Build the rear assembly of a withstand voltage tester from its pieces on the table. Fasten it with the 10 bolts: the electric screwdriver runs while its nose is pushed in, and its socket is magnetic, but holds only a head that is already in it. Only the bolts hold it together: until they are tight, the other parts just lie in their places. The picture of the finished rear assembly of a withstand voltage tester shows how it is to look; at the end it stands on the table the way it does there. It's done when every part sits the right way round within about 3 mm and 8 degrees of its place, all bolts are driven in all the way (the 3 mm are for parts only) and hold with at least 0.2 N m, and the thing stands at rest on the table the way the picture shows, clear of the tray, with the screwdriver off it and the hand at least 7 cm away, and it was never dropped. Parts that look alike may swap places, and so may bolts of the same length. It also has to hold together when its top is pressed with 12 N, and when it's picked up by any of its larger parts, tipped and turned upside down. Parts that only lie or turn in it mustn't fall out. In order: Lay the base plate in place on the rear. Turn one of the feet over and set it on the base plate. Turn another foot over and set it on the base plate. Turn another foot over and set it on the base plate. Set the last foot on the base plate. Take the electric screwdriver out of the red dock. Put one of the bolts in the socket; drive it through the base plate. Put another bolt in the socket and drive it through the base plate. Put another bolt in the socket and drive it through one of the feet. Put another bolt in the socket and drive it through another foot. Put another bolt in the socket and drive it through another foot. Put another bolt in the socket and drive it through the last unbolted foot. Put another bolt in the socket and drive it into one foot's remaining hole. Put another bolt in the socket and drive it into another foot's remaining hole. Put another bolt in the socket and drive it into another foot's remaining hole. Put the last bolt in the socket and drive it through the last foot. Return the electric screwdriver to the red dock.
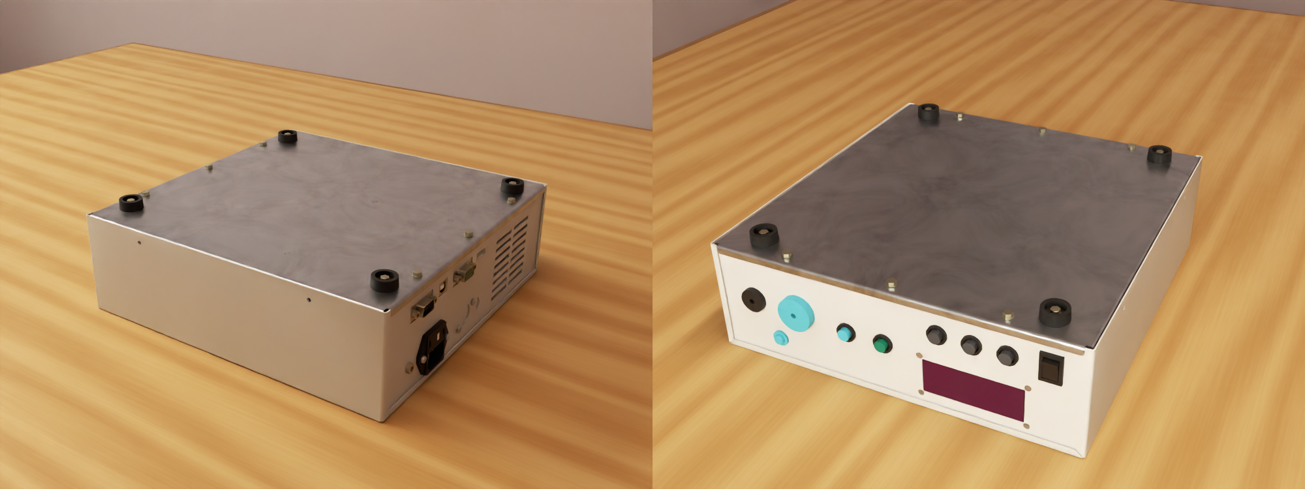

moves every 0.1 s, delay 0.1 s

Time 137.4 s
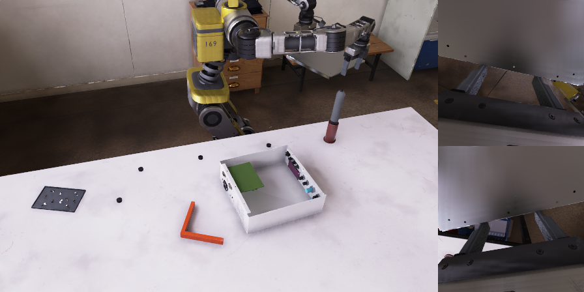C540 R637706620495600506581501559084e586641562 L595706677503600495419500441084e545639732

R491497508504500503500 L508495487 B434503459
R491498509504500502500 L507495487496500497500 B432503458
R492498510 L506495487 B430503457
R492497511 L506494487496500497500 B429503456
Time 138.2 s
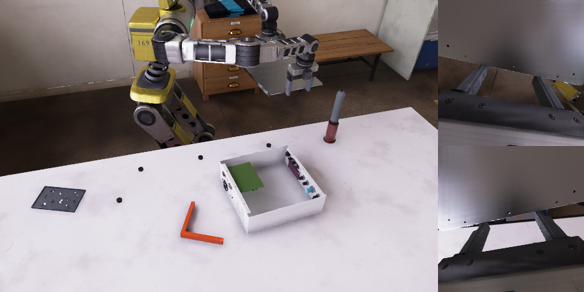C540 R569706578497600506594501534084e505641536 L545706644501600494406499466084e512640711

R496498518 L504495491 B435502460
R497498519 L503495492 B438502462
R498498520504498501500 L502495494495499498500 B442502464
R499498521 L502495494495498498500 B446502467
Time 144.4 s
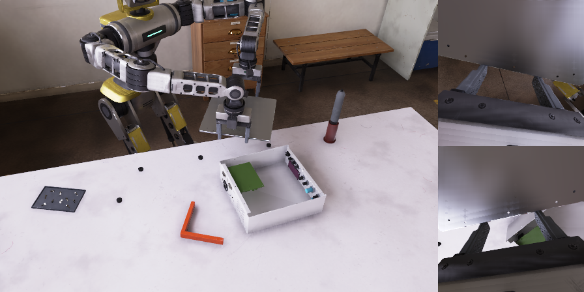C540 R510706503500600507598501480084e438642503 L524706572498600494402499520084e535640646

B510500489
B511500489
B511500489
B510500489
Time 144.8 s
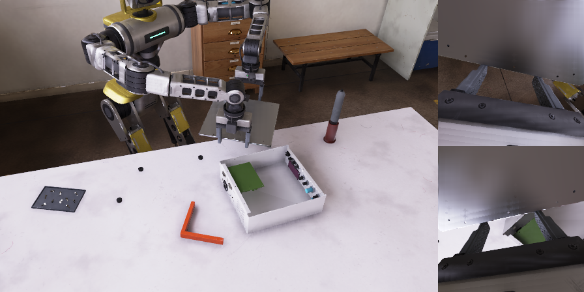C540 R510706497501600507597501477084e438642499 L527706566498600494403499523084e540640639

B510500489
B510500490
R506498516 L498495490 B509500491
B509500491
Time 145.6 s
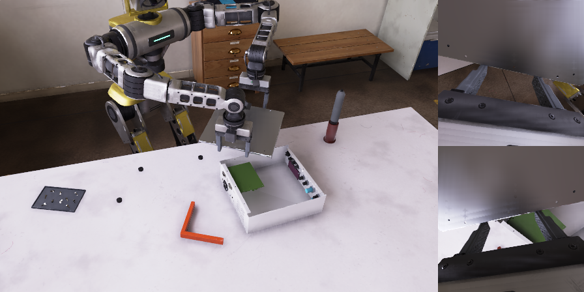C540 R510706486501600507596501471084e438642492 L530706554497600494404499529084e547640627

L497495491 B507500493
R507498516 B507500493
R507498516504498498500 L497496491495499501500 B506500494
R507498516 B505500494
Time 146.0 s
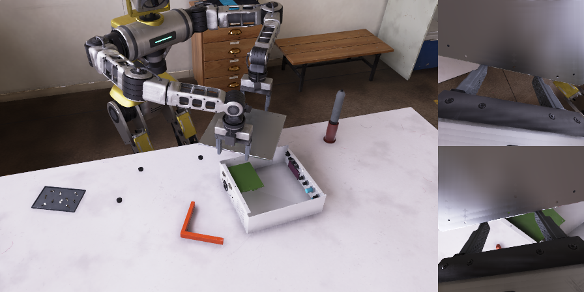C540 R510706483501600507595501469084e438642490 L531706550497600494405499530084e550641622

L497495491 B505500495
R507498516 L497495491 B505500495
B504500496
R507498516 L497495491495499501500 B503500497
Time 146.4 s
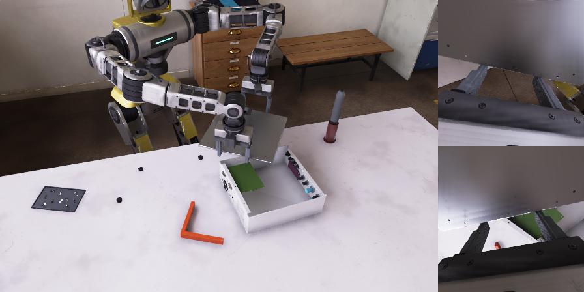C540 R510706480501600507595501468084e438642489 L532706547497600494405499532084e552641620

R508498516 L497495491 B503500497
R508498516 L497495491
B501500499
R507498516 L497495491
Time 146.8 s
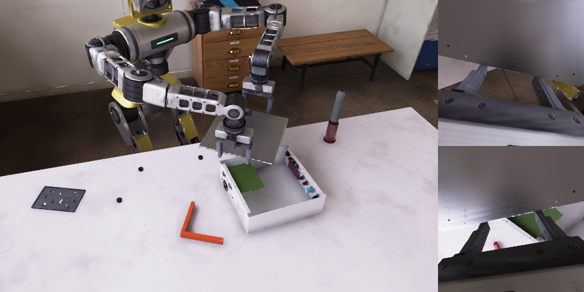C540 R510706479502600507595501468084e439642488 L533706546497600494405499532084e552641619

R507498516 B503500497
R503498513 L495496487 B514499486
R495498506504502498500 L491496479496502501500 B529499470
R487500499505504498500 L488496470496505501500 B543498456
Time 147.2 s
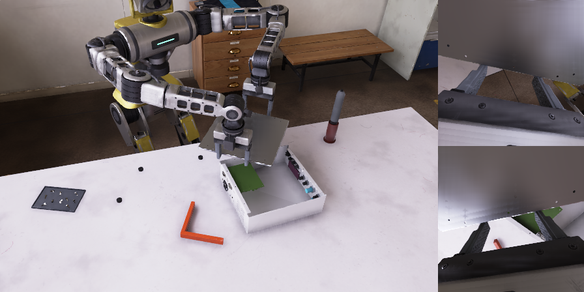C540 R505705466502600506591500460084e436642482 L533706531497600494408500540084e557641607

R485500499505504498500 L485496470496505502500 B550498449
R490498504504503498500 L486495476495504502500 B549498449
B541499457
R513496516503498498500 L496494495495498502500 B528499471
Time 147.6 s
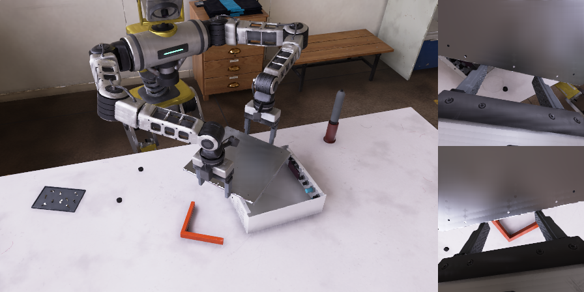C540 R493706440504600506583501444084e424642463 L532706498496600495417499556084e568641565

R526496520503495498500 L502494504496495502500 B511499488
R533496524503493497500 L507494509495494502500e506496518
R532496524503494497500 L507494509495494502500
R525497520504495497500 L503495501
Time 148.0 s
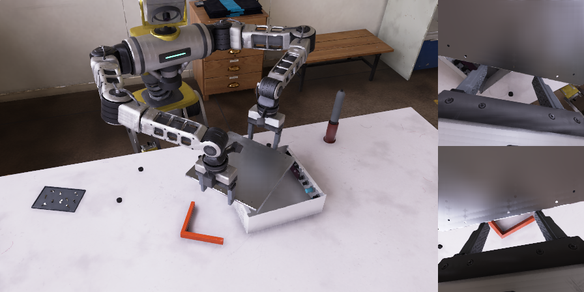C540 R500705441503600506586501448084e432643464 L537706501496600495414499551084e571640567

R516499515 L499496494496498502500
R511499514 L495495492
hold
hold
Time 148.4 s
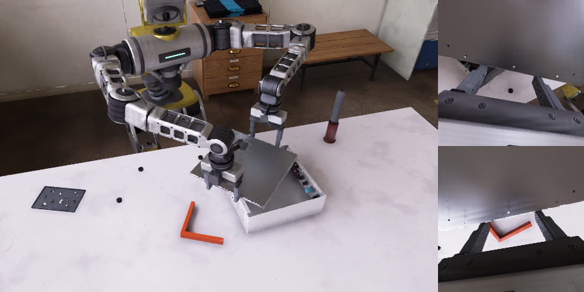C540 R501706441503600507586501449084e433643465 L537706502496600495414499551084e572640568

hold
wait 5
R509498514503500498500 L496495491
R510498515 L499495490495501502500
R511499516504502497500 L502495490495503502500
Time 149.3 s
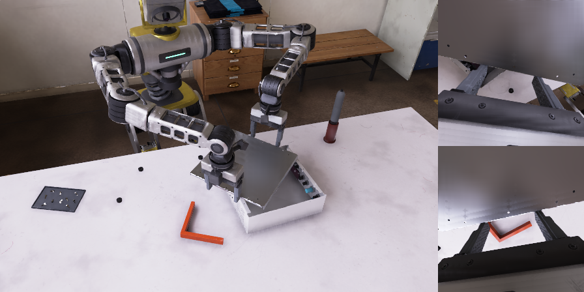C540 R502706441503600506585501448084e434643465 L539706501496600495415499552084e572640569

R511499518504503497500 L505495490496504502500
R512499520504505498500 L509495489496506502500
R514498521503507497500 L513496489496507502500
R516498523503509497500 L517496488496509502500
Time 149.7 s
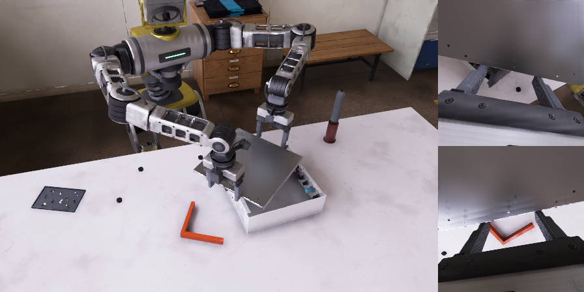C540 R503706445504600506579501439084e434643465 L546706501495600496420499561084e572641570

R517498523503510497500 L519496486496511502500
R518499524503511497500 L520496486496512502500
R519499526503511497500 L520496486496512502500
R519498527503512496500 L520497486496513502500
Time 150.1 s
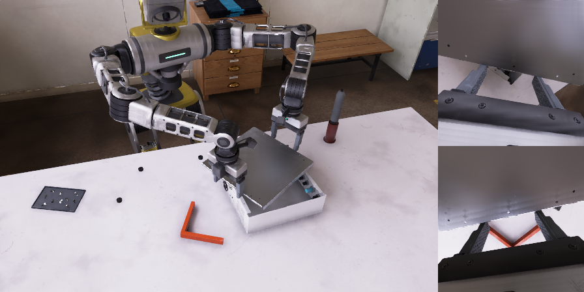C540 R507707450504600505567501426084e435642466 L559706498494600496432499574084e573642571

R520498527503513496500 L520497485496514502500
R521497527503513496500 L518497485497513503500
R521497526503512496500 L516498486497513503500
R522497526503512496500 L515499486497512503500
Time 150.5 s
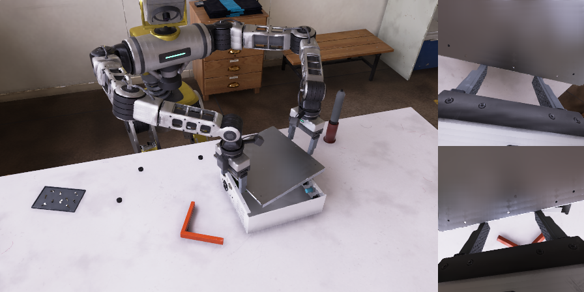C540 R511708458505600504552501415084e437642467 L571707495493600497448498585084e572643569

R522496525502512496500 L513499486497512502500
R520496522502510496500 L510498486497511502500
R519496519502509496500 L506498487497510503500
R517497516502507496500 L502498489497508503500
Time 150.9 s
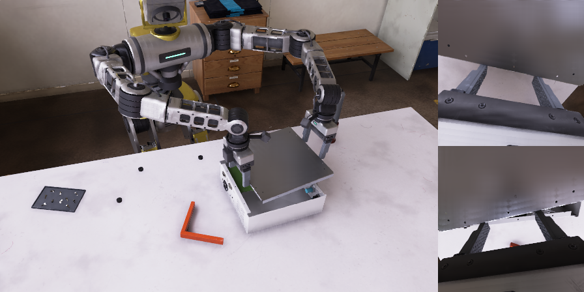C540 R515708464506600503539500408084e441641469 L580707492493600498461499592084e571644564

R515496514502505496500 L498498491498506503500
R513496511502504496500 L494498492498505503500
R512496509502503496500 L492498492
hold
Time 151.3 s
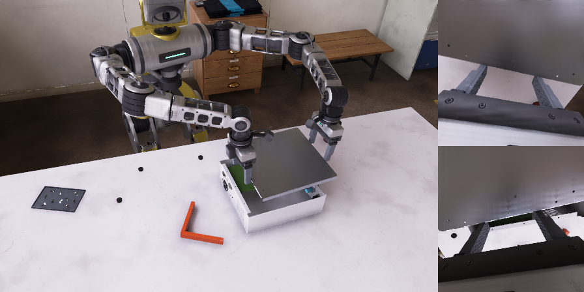C540 R516708466506600503535501406084e443641470 L583707491493600498464499593084e570645562

L489497494498502503500
hold
L488497494
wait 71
R507496504 L485497491
R504497501503501496500 L482497488
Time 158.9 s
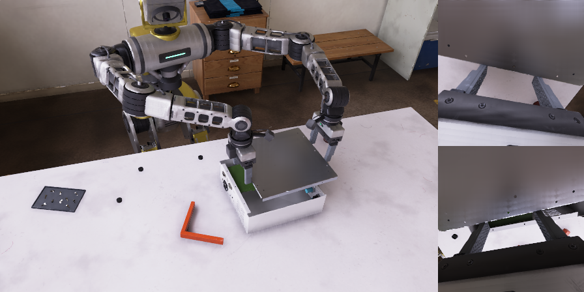C540 R516708466506600503535501406084e442641470 L582707490493600499465499594084e570645561

R500497497 L479498484499502503500
R498498495503501496500 L477499481
R496498493503501496500 L475499480499502503500
R496498493503501496500 L475499480499502504500
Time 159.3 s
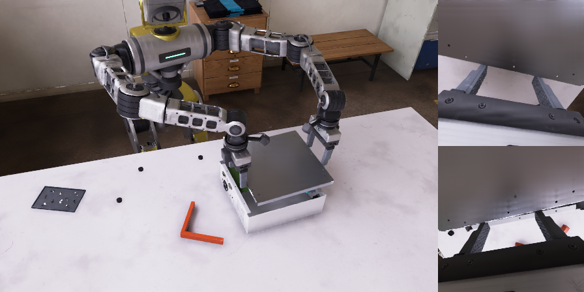C540 R511709461506600505533503406084e438642467 L577708484493600500466497594084e567645556

R497498495503501496500 L476500481499502504500
R500499497 L479502484
R504501501 L483503489499501503500
R508502504 L486503493
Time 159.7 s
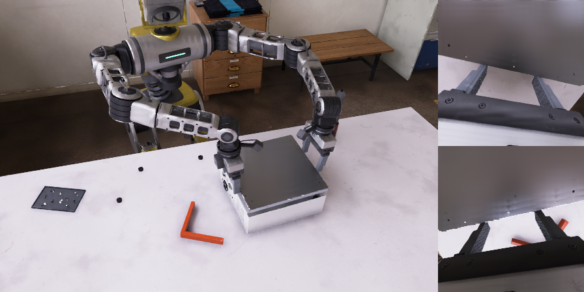C540 R507711457506600506533504406084e434643465 L574710481493600502467496594084e565646550

R510502505 L487503494
R511501505 L487503494
R510500506502500496500 L487503495
R510500506 L487502495
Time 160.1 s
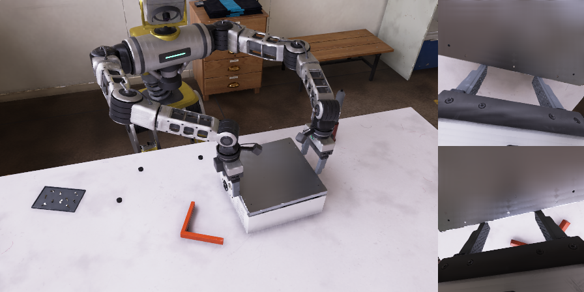C540 R507713457506600506533504406084e434644465 L574712481493600502467496594084e564647550

R510500505 L487501494
R510499505 L487501494
R509497505 L486500494
R508496505 L485499494
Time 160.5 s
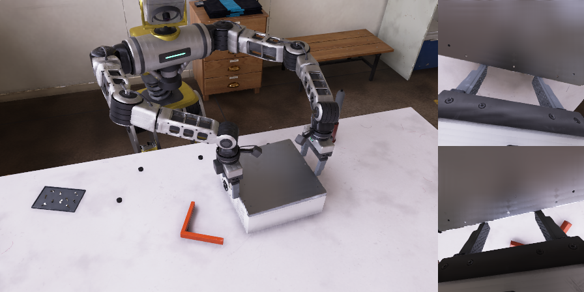C540 R507715457506600507533504406084e434645465 L574713480493600502467496594084e564648550

R508495505 L485498494
R508495505501501497500 L485499494497501504500
R509495505501501498500 L486500493497501505500
R509495504501501498500 L486501492497502506500
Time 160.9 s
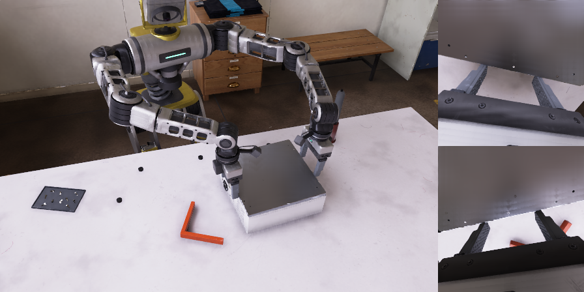C540 R507715457505600506533504406084e434645465 L573714480492600501466496594084e564649550

R509496504501501498500 L486501492
R509496503 L487500491
R510496502501501497500 L487498490
R511496501 L488498489497501504500
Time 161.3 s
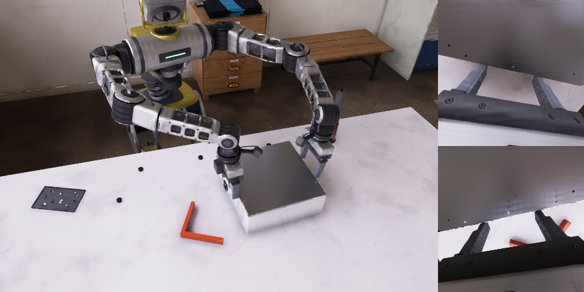C540 R507715456503600506533504406084e436645466 L573715480491600501466496594084e564650549

R512497501 L489499489
R512498502500501496500 L489500490496501503500
R512499502499501495500 L488500491
R511500503499501495500 L488500492496501503500
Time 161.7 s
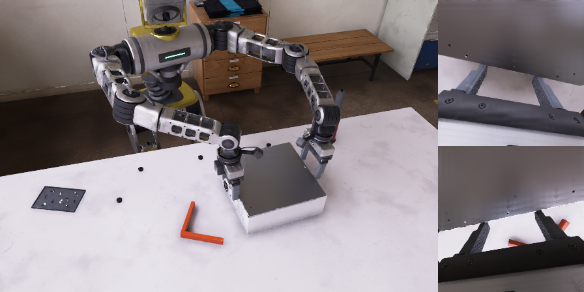C540 R507715456503600504533503406084e436645466 L574716479491600499467498594084e564650549

R511500503499500495500 L487501492495501503500
R511500503499500495500 L487501493
R511499504 L487500494497501503500
R510498505 L487499494
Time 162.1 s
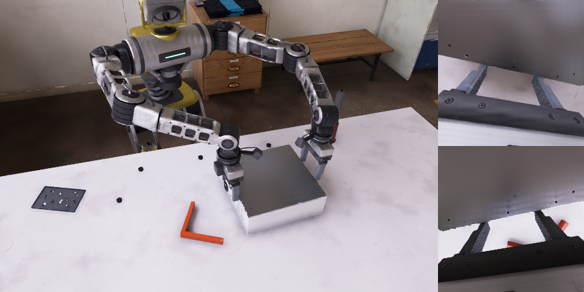C540 R507717456504600502533500406084e436645466 L574717479492600496467501594084e565651551

R510498505 L487500495e500497499
R510498506e502498501 L487500495
R510498506 L487499495e499501499
R510497506500500496500 L487500496
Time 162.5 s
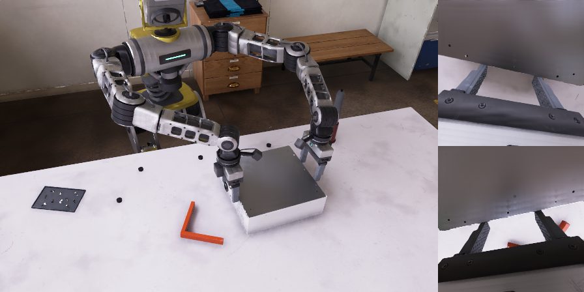C540 R507718456505600501533500406084e436645466 L574718479492600496467501594084e565649551

R509500506 L487502496
R510498506 L486500496
hold
hold
hold
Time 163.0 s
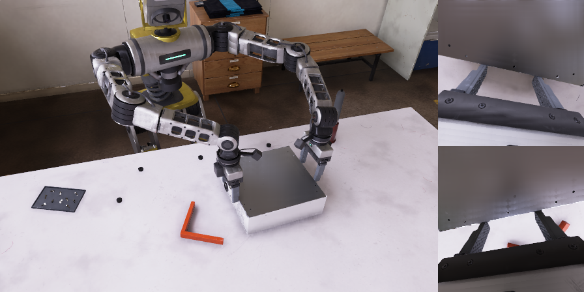C540 R507718456505600500533499406084e435646466 L574719479492600495467502594084e565650551

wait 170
L487500496
R509498506 L488500497
R507498505 L489499497
R504497505 L492500498
R501497504 L495499499
R498496502 L498499500
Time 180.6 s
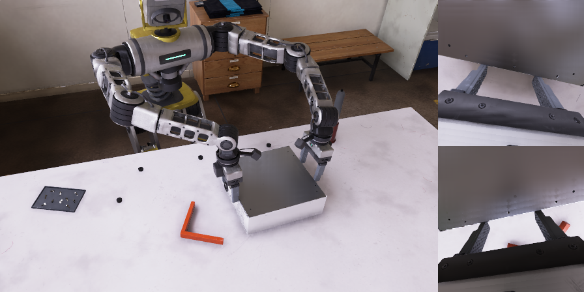C540 R507718456507600501533499406084e434645465 L574719479490599495467502594084e565651552

R495495500 L501497500
R494490498 L504492501
R496485498 L504487502
R498480500 L502482504500499500500
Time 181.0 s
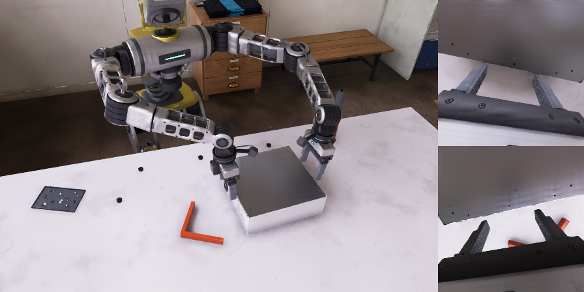C540 R505714456508600502533499406084e431643464 L575716479489599495468501595084e566650552

R499479500 L498480507500498500460
R500484499 L492483515501495500460
R500491500 L488487523502491499460
R500496500 L485493531502487499485
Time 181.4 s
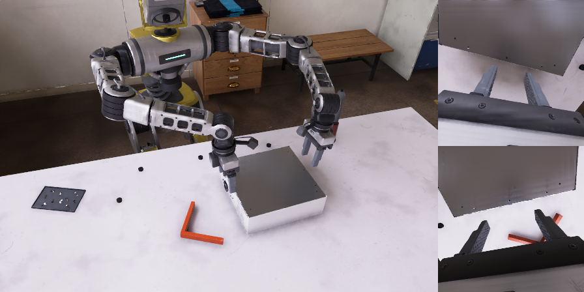C540 R505707456508600502533499406084e430640464 L571708487491599495458500591036e569645560

L481497537502485499500
L478500541503484499500
L477501542503483499500
L478501541503483499500e505496534
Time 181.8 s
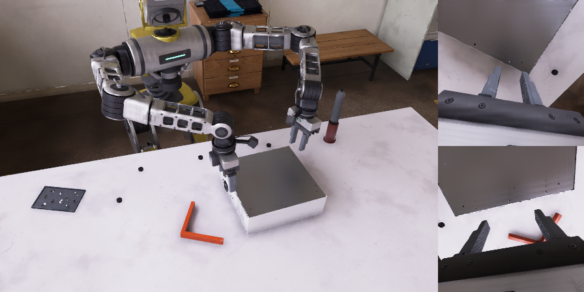C540 R505707456508600502533499406084e430640464 L562708503493600496439499579036e574644576

L478502539503484499500
L478506537502483499500
L479513536502483498500
L481521533502483498500
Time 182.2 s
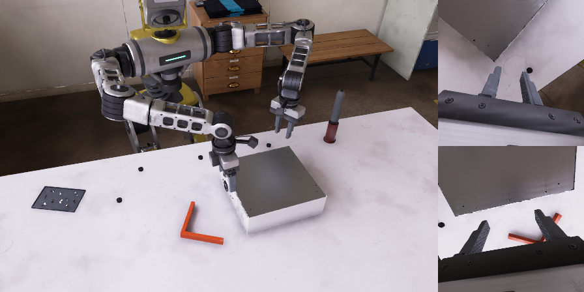C540 R505707456508600502533499406084e430640464 L553711519497600497421499561036e574644589

L484526529502484499500
L487528524502485499500
L489526520502487499500e500505506
L492518514501491499500
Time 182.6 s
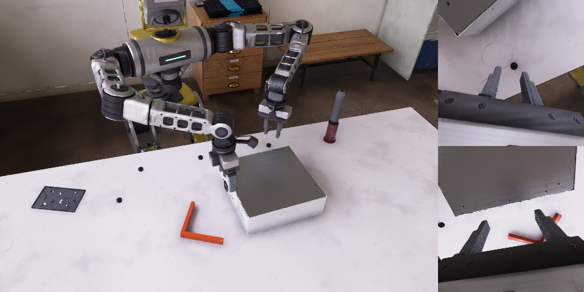C540 R505707456508600502533499406084e430640464 L546723531499600500408500540036e574648594

L496511508500495499500
L498506504
hold
hold
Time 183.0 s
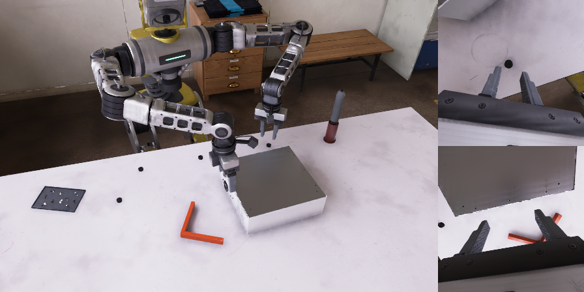C540 R505707456508600502533499406084e430640464 L545725533500600500407500537036e574649595

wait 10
L501503499
L502506499
L502511499
L502514498
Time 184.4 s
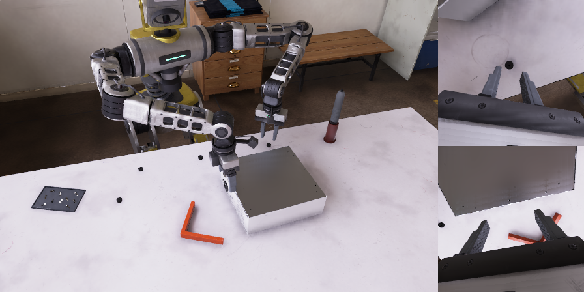C540 R505707456508600502533499406084e430640464 L546728532500600500407500538036e574649594

L502516498
L501515498
L500512499
L500507499
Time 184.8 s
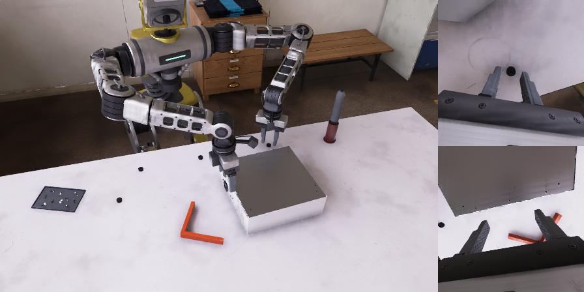C540 R505707456508600502533499406084e430640464 L546734531500600500407500537036e575651592

L500503500
L500501500
hold
L500500500500500500473
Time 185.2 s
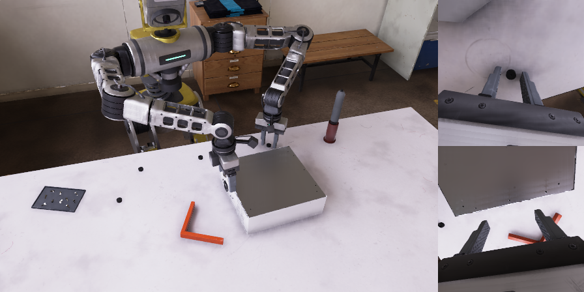C540 R505707456508600502533499406084e430640464 L546735531500600500407500538036e575652592

hold
L500500500
hold
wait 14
R500500501501500499460
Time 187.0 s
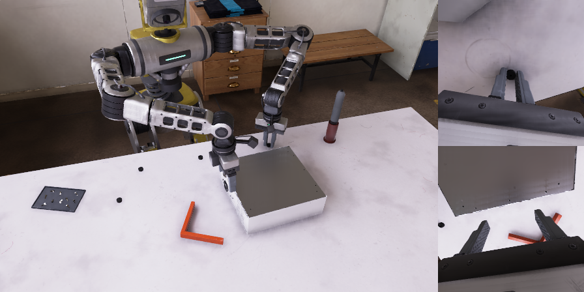C540 R505707456508600502533499406084e430640464 L546735531500600500407500538017e575652592

R501499502502500497460 L500497500
R503496504504499492460 L500492498500500501500
R506491510508498484484 L497485494498502504500
R508487514512497476500 L493479488495504508500
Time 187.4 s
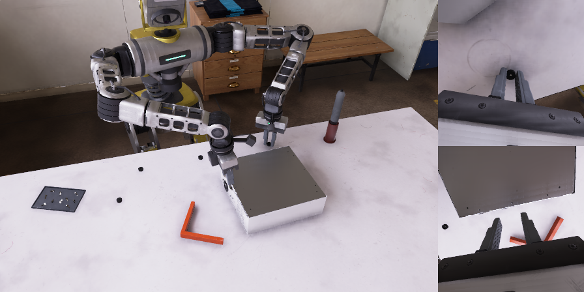C540 R506705458521597509534501406029e424642462 L546732530497600498408498539017e575651593

R510482517515496469500 L486473478490507514500
R511478518517495465500e456529494 L481469468486510520500
R511475519517495464500 L478467462483512524500e500497502
R511474519517496464500 L477467460480513526500
